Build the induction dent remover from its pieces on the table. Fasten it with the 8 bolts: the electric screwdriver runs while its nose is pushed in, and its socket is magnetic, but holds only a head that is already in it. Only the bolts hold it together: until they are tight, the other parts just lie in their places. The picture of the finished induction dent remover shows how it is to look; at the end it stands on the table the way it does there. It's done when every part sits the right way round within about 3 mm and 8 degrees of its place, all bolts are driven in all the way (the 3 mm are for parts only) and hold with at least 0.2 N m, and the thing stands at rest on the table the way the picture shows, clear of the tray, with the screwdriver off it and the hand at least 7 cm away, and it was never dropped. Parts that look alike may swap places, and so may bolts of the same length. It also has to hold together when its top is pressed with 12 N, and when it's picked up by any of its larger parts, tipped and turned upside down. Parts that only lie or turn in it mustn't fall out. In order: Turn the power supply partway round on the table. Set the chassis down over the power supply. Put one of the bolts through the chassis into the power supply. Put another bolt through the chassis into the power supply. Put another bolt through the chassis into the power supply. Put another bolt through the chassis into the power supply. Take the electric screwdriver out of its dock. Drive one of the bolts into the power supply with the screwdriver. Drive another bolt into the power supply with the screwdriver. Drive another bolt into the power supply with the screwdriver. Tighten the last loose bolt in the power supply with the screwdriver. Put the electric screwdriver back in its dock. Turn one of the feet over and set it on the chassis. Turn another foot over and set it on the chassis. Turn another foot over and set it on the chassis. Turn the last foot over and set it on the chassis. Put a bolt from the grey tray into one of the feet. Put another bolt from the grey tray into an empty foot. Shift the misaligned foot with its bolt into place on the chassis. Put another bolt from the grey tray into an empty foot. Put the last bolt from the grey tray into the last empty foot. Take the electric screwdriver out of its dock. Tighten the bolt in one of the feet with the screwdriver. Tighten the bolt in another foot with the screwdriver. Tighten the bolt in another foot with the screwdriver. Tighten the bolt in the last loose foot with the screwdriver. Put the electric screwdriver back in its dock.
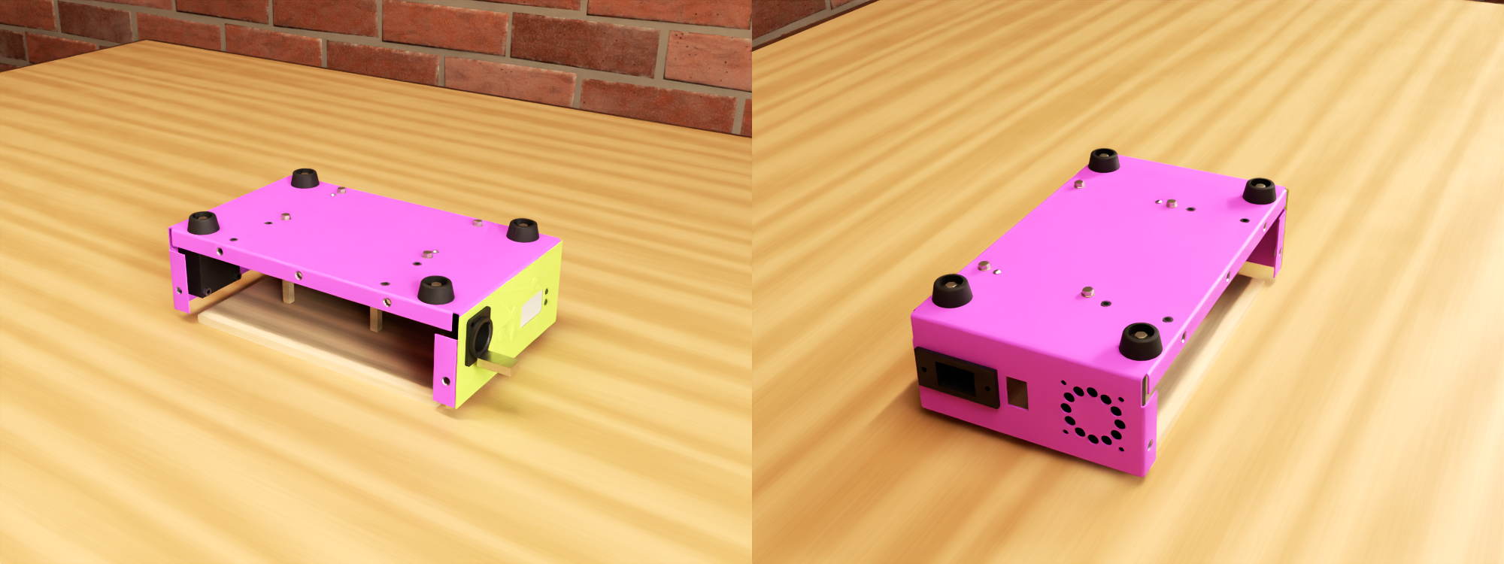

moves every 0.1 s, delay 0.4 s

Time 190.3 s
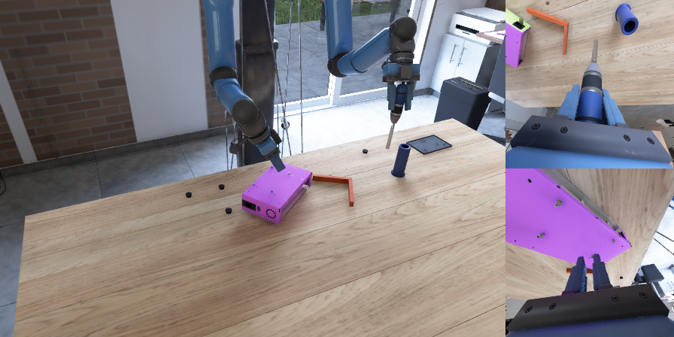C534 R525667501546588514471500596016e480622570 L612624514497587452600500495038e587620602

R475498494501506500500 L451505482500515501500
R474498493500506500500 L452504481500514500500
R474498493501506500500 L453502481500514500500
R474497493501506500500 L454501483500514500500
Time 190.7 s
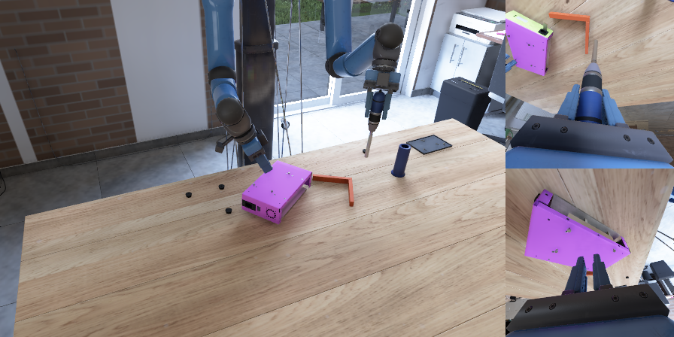C534 R516666497547588510480500598016e478622571 L591627504485588454596501472038e584618597

R474497493500507500500 L454501485499514500500
R475497494500507500500 L454502485499514500500
R475497494500506500500 L454502485499513500500
R475498493500506500500 L454502486499512500500
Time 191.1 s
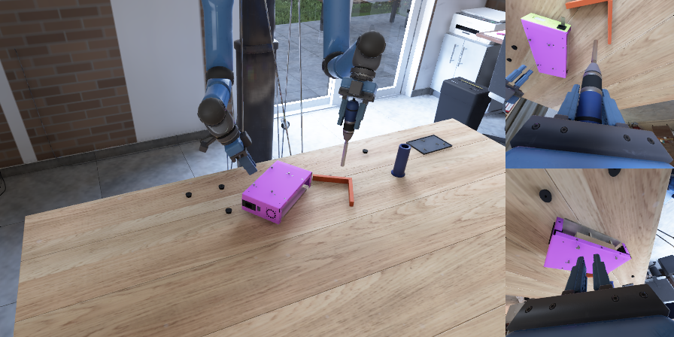C534 R504665494549587506489499599016e476622570 L570629495476588459587502451038e580616590

R475499492499506500500 L454502487499512500500
R475499492499506500500 L453503487498512500500
R475499493499506500500 L452503488498512500500
R475498493499506500500 L451501489499511501500
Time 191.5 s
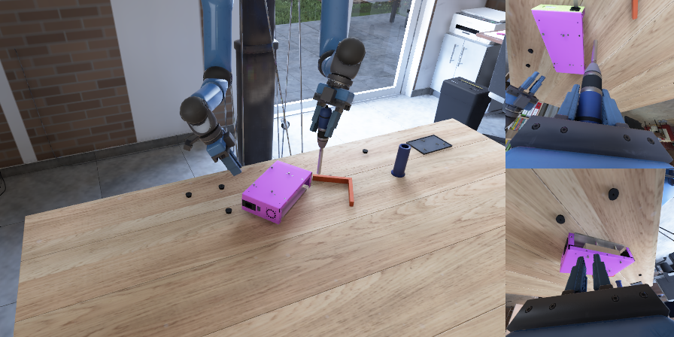C534 R493664491549587501499499600016e475622569 L550631488468588464576501434038e574613582

R478496493500506500500 L457502492500509501500
R484496496500504500500 L468505495500507501500
R491497499500502500500 L481506497500504501500
L493506499
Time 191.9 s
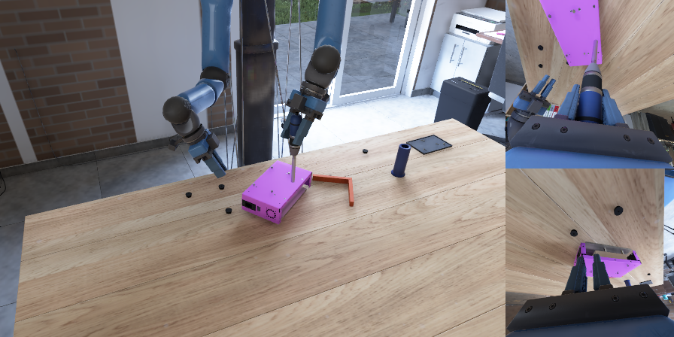C534 R481664487550587495509500600016e472621567 L528633482462587469562499421038e567608575

R500499501 L499503500
hold
L501499500
hold
